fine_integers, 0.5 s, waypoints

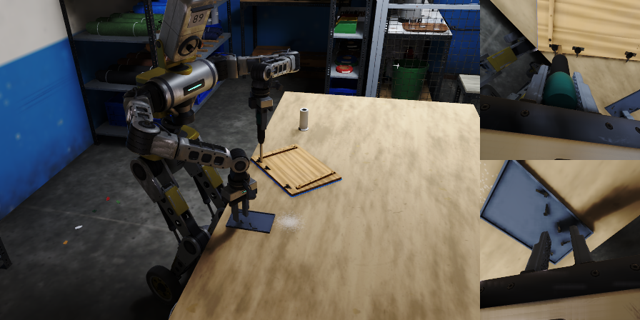R 477 -227 32, 0 0 -100, -26 -97 0, 30. L 333 117 185, 0 0 -100, 83 -56 0, 36. Base. Camera 1139 -1091 888, -52 69 -51, 81 59 -4
47655,-22671,3218,31124,-4044,65,2957,33280,11730,18486,-27694,-14740,15,3574,0,0,0

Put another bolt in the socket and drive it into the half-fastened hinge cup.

48789,-23017,3930,31124,-4038,36,2957,33280,11728,18365,-27698,-14739,21,2579,-4,-10,-3
